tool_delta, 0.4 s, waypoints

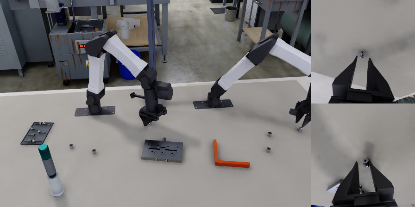R -51 833 1020, 8 99 -12, 62 4 79, 31. L 630 802 965, 10 99 4, -40 0 92, 31. Camera 847, -1 58 81, 100 1 0

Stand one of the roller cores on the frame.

R492505488498497500501 L500500500
